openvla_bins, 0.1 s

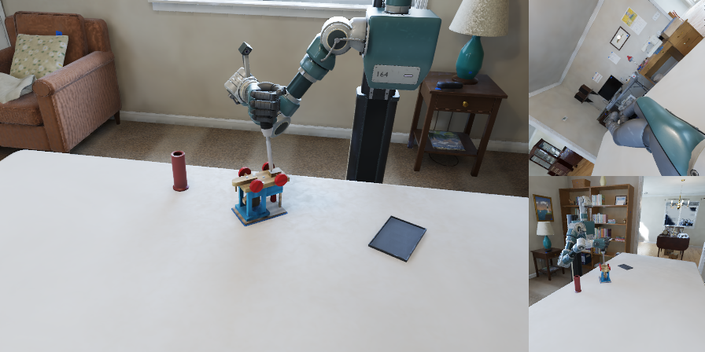R 58 -173 956, 87 22 -43, -49 41 -77, 0, tips 35 65 102, 21 41 65, 5 39 66, -9 33 65, -22 31 65. Base. Camera 662, 1 -86 -51

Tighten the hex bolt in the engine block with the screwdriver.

128 128 128 128 128 128 0 128 128 128 128 128 128 128 128 128 128 128 128 128 128 128 128 128 128
